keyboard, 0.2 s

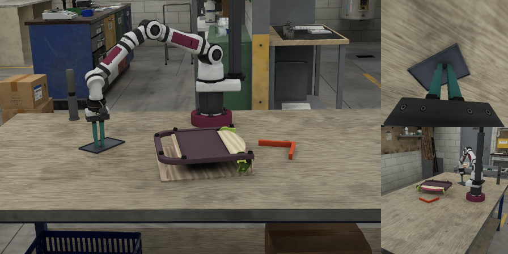R -352 619 1827, -3 100 8, -94 0 -35, 11. Camera 635, -1 29 96, 100 3 0

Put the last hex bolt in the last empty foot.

> r7
